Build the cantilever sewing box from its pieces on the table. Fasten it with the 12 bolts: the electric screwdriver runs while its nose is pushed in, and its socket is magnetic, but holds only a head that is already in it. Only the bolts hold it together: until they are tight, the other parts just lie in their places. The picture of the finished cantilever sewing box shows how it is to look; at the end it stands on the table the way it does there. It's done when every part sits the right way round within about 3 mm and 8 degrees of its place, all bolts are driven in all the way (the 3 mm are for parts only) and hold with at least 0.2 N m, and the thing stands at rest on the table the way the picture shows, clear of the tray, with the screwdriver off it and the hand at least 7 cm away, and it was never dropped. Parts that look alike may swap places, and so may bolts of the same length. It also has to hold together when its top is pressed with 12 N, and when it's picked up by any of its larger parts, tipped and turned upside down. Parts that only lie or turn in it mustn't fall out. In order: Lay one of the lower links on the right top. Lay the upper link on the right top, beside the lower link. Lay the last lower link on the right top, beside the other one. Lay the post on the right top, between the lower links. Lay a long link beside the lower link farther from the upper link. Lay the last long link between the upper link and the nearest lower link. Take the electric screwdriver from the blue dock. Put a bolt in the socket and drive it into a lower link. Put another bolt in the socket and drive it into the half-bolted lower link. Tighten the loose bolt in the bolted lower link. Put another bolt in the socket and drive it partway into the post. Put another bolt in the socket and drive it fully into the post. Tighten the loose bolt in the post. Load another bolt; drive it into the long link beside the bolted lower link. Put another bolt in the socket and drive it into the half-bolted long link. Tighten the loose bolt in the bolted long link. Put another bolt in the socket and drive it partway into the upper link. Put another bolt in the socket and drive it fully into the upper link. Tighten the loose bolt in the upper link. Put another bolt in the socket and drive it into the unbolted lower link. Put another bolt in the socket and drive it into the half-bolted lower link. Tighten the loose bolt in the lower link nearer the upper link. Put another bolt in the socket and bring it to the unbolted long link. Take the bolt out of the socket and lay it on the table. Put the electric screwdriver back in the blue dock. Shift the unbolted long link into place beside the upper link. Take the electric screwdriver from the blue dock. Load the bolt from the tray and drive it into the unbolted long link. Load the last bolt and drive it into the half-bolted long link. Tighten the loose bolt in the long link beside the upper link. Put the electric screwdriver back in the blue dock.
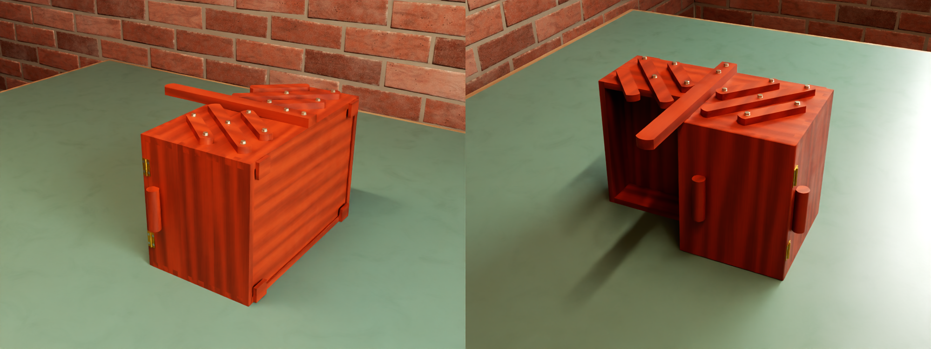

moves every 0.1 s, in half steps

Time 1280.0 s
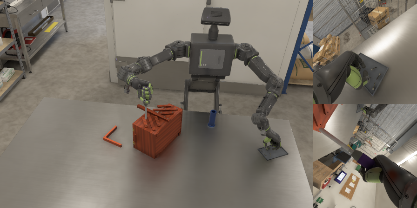C537 R489731568510513401599510511000t535563603i520537569m506536569r491533564l479538554e482743679 L670828583498599490401500517001t518465607i519442607m506456574r490460566l479460559e683763658

Rm499508491
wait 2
Ri501507488r499510489
hold
L501498502
L500498500
Rm500508490l500501500 L500500497499500498500
L499500496
L499502496
